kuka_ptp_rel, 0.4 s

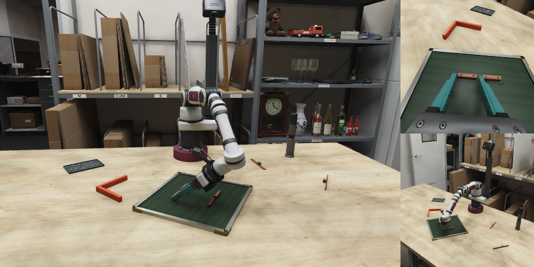R joints -8 76 52 -70 108 -71, 434 -79 783, -40 -65 -65, -85 52 0, 50. Camera 1264 -126 1212, -96 13 -25, 13 99 2

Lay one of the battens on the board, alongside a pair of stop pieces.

PTP_REL {A1 -2.44, A2 -7.96, A3 8.82, A4 3.78, A5 -3.20, A6 1.15}
